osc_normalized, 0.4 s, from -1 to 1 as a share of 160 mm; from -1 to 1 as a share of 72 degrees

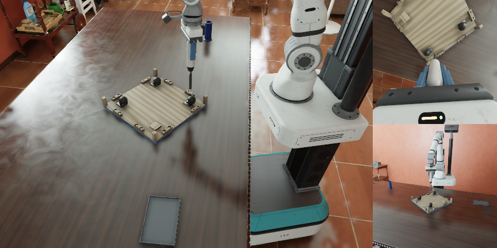R 429 -127 223, 1 1 -100, 11 -99 0, 30. Base. Camera 612 829 776, -13 -72 -68, -99 17 0

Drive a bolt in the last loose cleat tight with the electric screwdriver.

[-0.063, -0.110, -0.163, 0.002, 0.001, 0.024, 1.00, 0.000, 0.000, 0.000]
